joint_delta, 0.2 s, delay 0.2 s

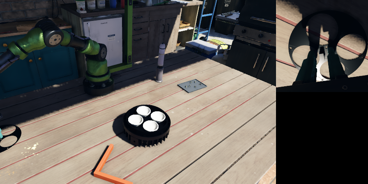R joints 56 55 -33 76 12 69 -150, 129 -507 16, 0 0 -100, -59 81 0, 26. Camera 861 -393 590, -66 51 -55, 59 80 4

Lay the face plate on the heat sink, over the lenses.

R500500500500500500500477
